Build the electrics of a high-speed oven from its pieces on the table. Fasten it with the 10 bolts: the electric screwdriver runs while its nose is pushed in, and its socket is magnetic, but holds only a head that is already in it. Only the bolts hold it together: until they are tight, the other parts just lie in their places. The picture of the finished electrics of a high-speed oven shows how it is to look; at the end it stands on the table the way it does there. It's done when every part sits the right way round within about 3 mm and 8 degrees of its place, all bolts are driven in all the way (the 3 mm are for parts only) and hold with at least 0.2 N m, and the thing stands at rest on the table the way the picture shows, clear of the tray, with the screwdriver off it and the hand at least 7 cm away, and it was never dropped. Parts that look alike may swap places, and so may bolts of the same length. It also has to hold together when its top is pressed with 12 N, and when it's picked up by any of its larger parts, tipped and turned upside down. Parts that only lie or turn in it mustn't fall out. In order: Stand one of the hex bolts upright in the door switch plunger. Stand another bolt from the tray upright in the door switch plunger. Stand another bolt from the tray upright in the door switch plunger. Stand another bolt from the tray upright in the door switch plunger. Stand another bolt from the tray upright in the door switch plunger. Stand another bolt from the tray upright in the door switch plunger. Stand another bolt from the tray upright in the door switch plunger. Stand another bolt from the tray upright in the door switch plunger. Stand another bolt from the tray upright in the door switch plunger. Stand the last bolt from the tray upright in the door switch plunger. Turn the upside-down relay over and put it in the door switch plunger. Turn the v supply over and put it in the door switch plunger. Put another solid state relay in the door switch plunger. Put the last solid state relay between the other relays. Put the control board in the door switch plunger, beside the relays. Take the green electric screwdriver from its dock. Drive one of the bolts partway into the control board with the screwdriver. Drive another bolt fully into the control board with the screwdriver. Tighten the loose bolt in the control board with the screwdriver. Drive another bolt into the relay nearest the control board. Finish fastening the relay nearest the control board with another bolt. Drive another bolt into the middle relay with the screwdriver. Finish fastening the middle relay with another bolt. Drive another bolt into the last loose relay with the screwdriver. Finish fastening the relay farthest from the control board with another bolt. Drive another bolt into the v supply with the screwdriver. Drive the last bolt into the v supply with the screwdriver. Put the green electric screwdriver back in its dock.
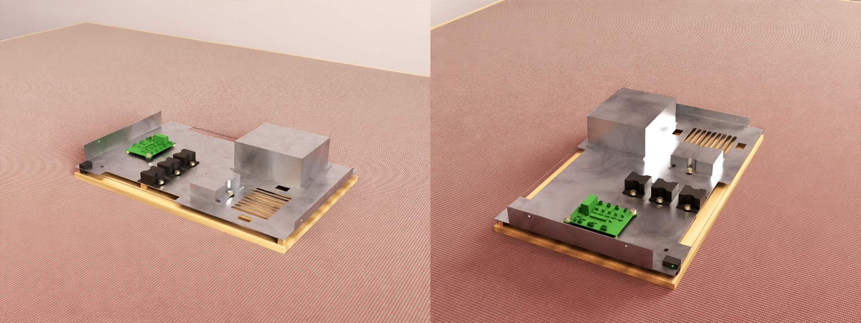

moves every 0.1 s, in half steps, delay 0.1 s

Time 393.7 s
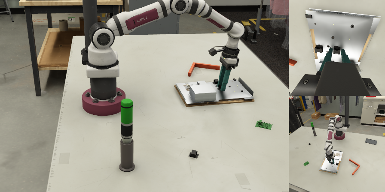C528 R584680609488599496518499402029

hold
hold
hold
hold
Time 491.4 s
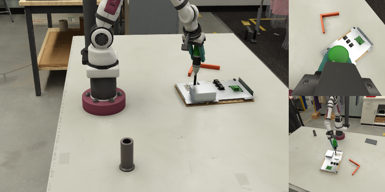C528 R557648611528586542584500445034

hold
hold
hold
hold
hold
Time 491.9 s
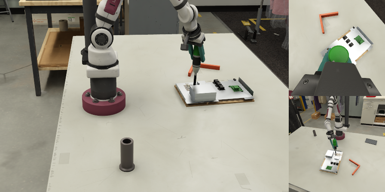C528 R557648611527586542584500445034

hold
hold
hold
hold
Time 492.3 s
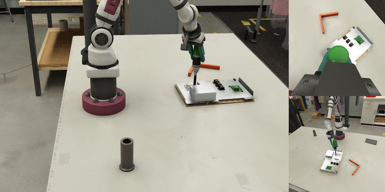C528 R557648611527586542584500445034

hold
hold
hold
hold
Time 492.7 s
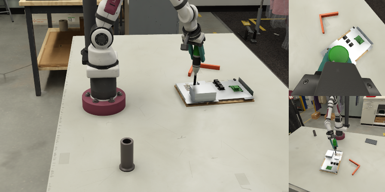C528 R557648611527587542584500445034

hold
hold
hold
hold
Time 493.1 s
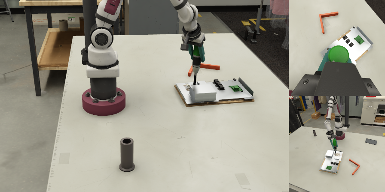C528 R557648611527587542584500445034

hold
hold
hold
hold
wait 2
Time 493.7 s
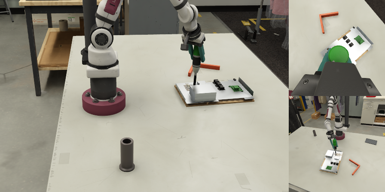C528 R557648611527587542584500445034

hold
hold
hold
hold
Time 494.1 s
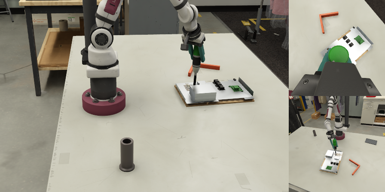C528 R557648611527587542584500445034

hold
hold
hold
hold
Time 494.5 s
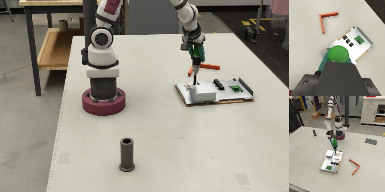C528 R557648611527587542584500445034

hold
hold
hold
hold
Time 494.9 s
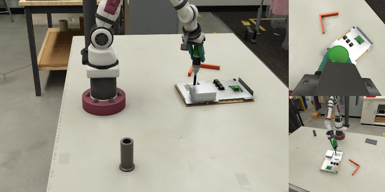C528 R557648611527587542584500445034

hold
hold
R500500500500502500500
hold
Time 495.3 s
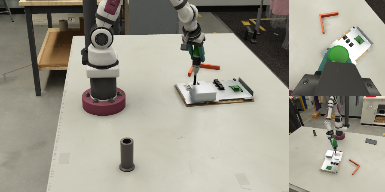C528 R557648611527587542584500445034

hold
hold
hold
hold
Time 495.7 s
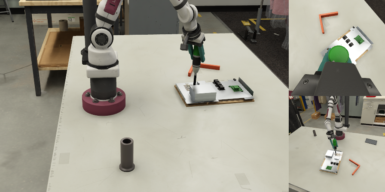C528 R557648611528587542583500445034

hold
hold
hold
hold
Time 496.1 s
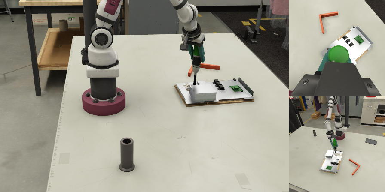C528 R557648611528587542583500445034

hold
hold
hold
hold
R500498500
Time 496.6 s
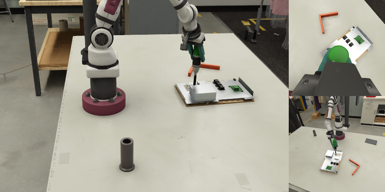C528 R557648611528587542583500445034

R500496500
R500490500
R500480500
R504470500
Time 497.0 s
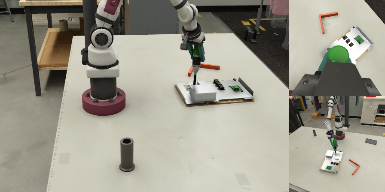C528 R557646611527587542583500445034

R515466499
R530464501
R551466499
R570470496
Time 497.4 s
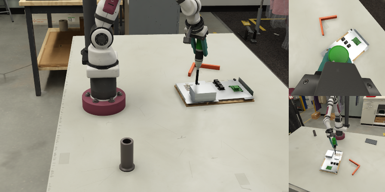C528 R562639611527587542583501445034

R584478494
R593486494
R596492495
R593496494
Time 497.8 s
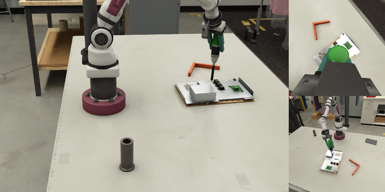C528 R583635609526587542584501445034

R589500494
R586504493
R576510495
R563514500
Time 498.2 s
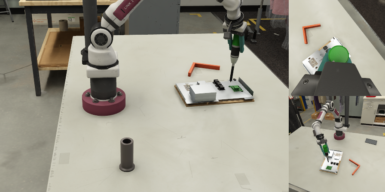C528 R601637608526587542584501445034

R543518501
R524520499
R511516499
R504510500
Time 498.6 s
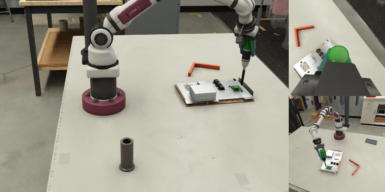C528 R607640608527587542583501445034

R500504500
R500500500
hold
hold
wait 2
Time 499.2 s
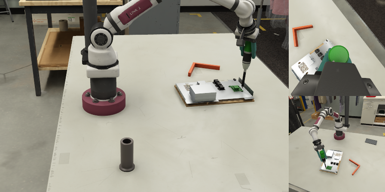C528 R607642608527587542583500445034

hold
hold
hold
hold
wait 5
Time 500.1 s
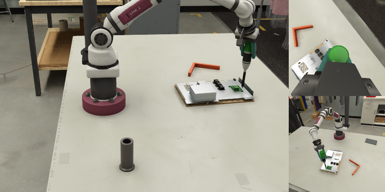C528 R607642608527587542583500445034

hold
hold
hold
hold
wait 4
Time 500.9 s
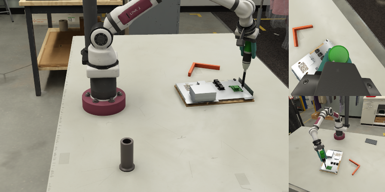C528 R607642608527587542583500445034

hold
hold
hold
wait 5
R500502500
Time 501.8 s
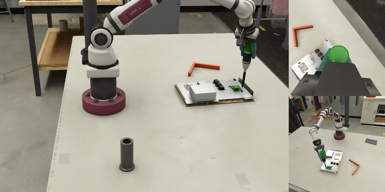C528 R607642608527587542583500445034

R502506499
R502510499
R503512501
R501510502
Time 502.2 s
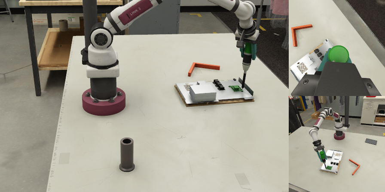C528 R608644608527587542583500445034

R500506500
R500504500
R500502500
hold
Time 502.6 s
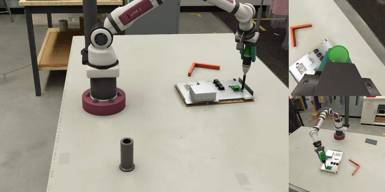C528 R608645608527587542583500445034

hold
R499498498
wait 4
R500500500
hold
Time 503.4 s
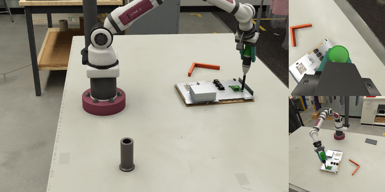C528 R608646608527587542583500445034

R500502500
hold
hold
R500502500
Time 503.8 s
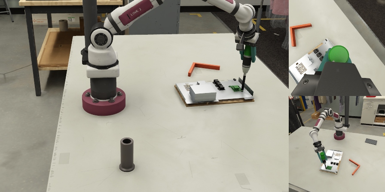C528 R608646608527587542583501445034

hold
hold
hold
hold
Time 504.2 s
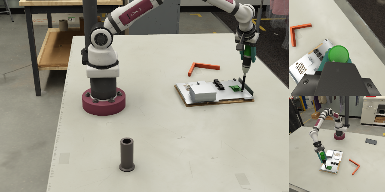C528 R608646608527587542583501445034

hold
hold
hold
hold
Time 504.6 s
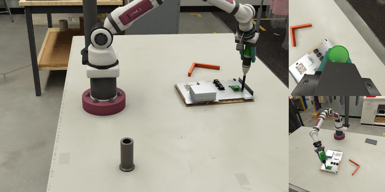C528 R608646608527587542583501445034

R500506500
R500508500
R500508500
R500510500
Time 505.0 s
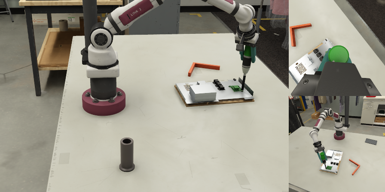C528 R608646608527587542583501445034

hold
hold
hold
hold
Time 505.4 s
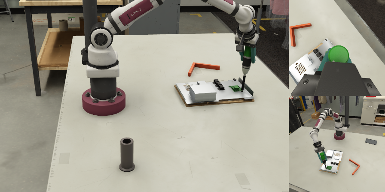C528 R608647608527586542583501445034

hold
R500508500
hold
hold
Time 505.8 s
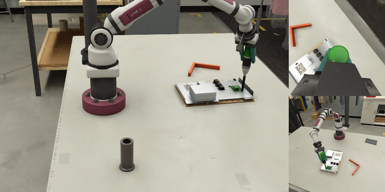C528 R608647608527586542583501445034

hold
R500504500
R500498500
R500490500
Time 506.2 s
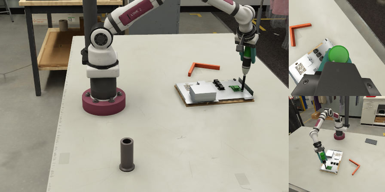C528 R608647608527586542583501445034

R500482500
R500474500
R500474500
R501482502
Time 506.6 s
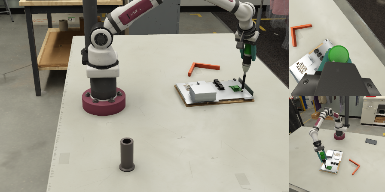C528 R608643608527587542583500445034

R500490500
hold
hold
hold
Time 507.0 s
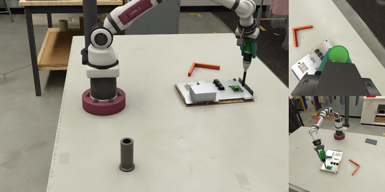C528 R608641608527587542583500445034

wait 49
R494498501500498500500
R485498501500496500500
R466496504500492500500
R445494507500484500500
R425490511499476503500
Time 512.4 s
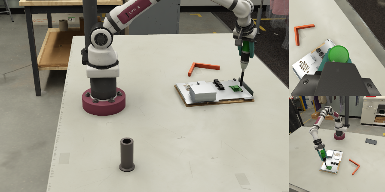C528 R603641609526586543586500449034

R411488511499470503500
R405492512501466502500
R403496513501466502500
R403502513499466503500
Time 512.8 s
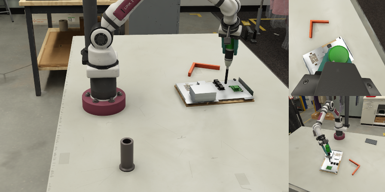C528 R584640611516586548595499468034

R404506514499466503500
R414508512499470503500
R427510510501476502500
R441510507501484502500
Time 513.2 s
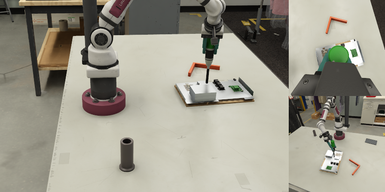C528 R563642614505587550600499492034

R455508505499492503500
R471504501499496503500
R483502502
hold
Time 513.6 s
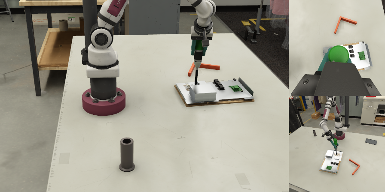C528 R556643614502587550600500495034

hold
hold
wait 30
R500500500
R498504501500498500500
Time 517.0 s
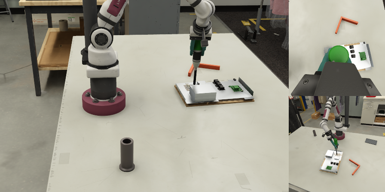C528 R556643615502587550600501496034

R498510501500496500500
R500512500500494500500
R500510500
R502508499500498500500
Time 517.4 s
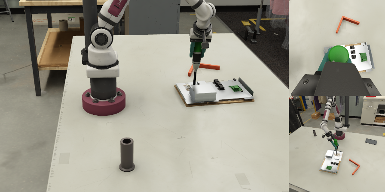C528 R556646615500587550600501499034

R501504497
R496500496
R492500497
R499500503
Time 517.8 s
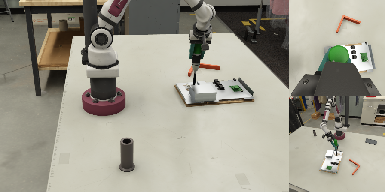C528 R555647615500587550600500499034

R506500504
R501500502
R496500500500496500500
R496500497500484500500
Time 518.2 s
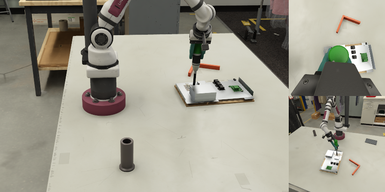C528 R555647615500587550600500500034

R500500496500472500500
R499500498500468500500
R496500500500466500500
R494500501500466500500
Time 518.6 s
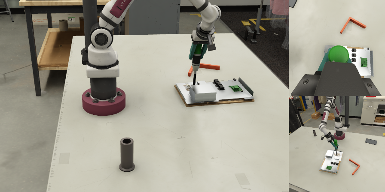C528 R554647615488587548597501523034

R496500500500470500500
R497500499502482499500
hold
hold
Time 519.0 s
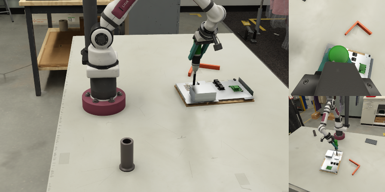C528 R554648615481586547593500537034

hold
hold
hold
hold
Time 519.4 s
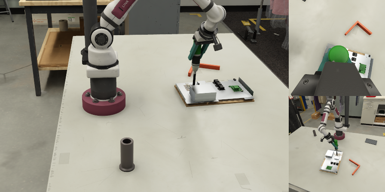C528 R554648615481586547593500537034

hold
hold
hold
hold
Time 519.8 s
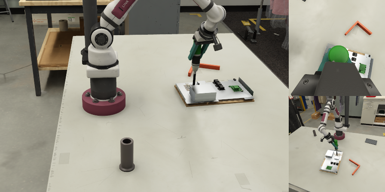C528 R554648615481586547593500537034

hold
hold
hold
hold
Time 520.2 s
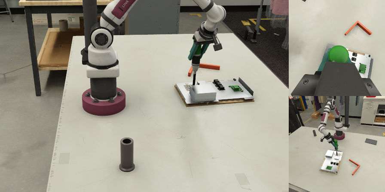C528 R554648615481586547593500537034

hold
hold
hold
hold
hold
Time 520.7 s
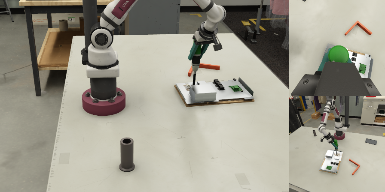C528 R554648615481586547593500537034

hold
R500498500
R500494500
R500488500
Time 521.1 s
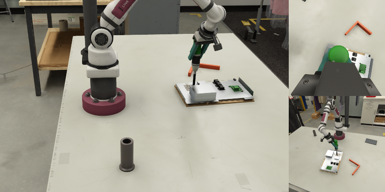C528 R554647615481586547593500537034

R502480499
R504470500
R517464503500502500500
R534462505500504500500
